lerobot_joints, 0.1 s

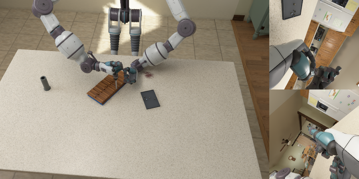R joints 86 33 -126 89 -124 -50 -71, 589 73 251, -45 88 12, 89 45 2, 0, tips 86 116 98, 32 46 83, 7 43 73. L joints 57 35 -111 91 -78 -80 -80, 608 62 162, 45 -53 72, -89 -20 41, 0, tips 24 -49 133, 28 -65 136, 8 -54 87. Torso joints 560. Base. Camera 1721 209 1376, -63 -4 -77, -8 100 1
{"right_j1.pos": 86.2, "right_j2.pos": 33.1, "right_j3.pos": -125.5, "right_j4.pos": 88.8, "right_j5.pos": -123.8, "right_j6.pos": -50.0, "right_j7.pos": -71.4, "right_grip.pos": 0, "right_thumb_x.pos": 86.2, "right_thumb_y.pos": 116.4, "right_thumb_z.pos": 98.3, "right_index_x.pos": 32.0, "right_index_y.pos": 46.4, "right_index_z.pos": 83.1, "right_middle_x.pos": 6.8, "right_middle_y.pos": 43.3, "right_middle_z.pos": 72.5, "left_j1.pos": 57.4, "left_j2.pos": 35.1, "left_j3.pos": -110.8, "left_j4.pos": 90.5, "left_j5.pos": -78.4, "left_j6.pos": -79.6, "left_j7.pos": -79.9, "left_grip.pos": 0, "left_thumb_x.pos": 24.0, "left_thumb_y.pos": -48.9, "left_thumb_z.pos": 133.3, "left_index_x.pos": 27.7, "left_index_y.pos": -65.2, "left_index_z.pos": 135.7, "left_middle_x.pos": 8.3, "left_middle_y.pos": -54.4, "left_middle_z.pos": 86.9, "t1.pos": 559.8, "forward.pos": 0.0, "left.pos": 0.0, "turn_left.pos": 0.0}

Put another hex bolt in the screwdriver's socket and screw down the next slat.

{"right_j1.pos": 86.5, "right_j2.pos": 33.1, "right_j3.pos": -125.4, "right_j4.pos": 88.7, "right_j5.pos": -123.8, "right_j6.pos": -50.1, "right_j7.pos": -71.0, "right_grip.pos": 0, "right_thumb_x.pos": 83.4, "right_thumb_y.pos": 118.2, "right_thumb_z.pos": 98.3, "right_index_x.pos": 31.4, "right_index_y.pos": 48.1, "right_index_z.pos": 79.6, "right_middle_x.pos": 6.9, "right_middle_y.pos": 46.5, "right_middle_z.pos": 68.9, "left_j1.pos": 57.8, "left_j2.pos": 35.1, "left_j3.pos": -110.8, "left_j4.pos": 90.4, "left_j5.pos": -78.4, "left_j6.pos": -79.4, "left_j7.pos": -79.9, "left_grip.pos": 0, "left_thumb_x.pos": 24.2, "left_thumb_y.pos": -50.7, "left_thumb_z.pos": 132.5, "left_index_x.pos": 28.5, "left_index_y.pos": -62.8, "left_index_z.pos": 134.2, "left_middle_x.pos": 8.2, "left_middle_y.pos": -54.4, "left_middle_z.pos": 86.8, "t1.pos": 558.4, "forward.pos": -0.3, "left.pos": -0.1, "turn_left.pos": 0.0}
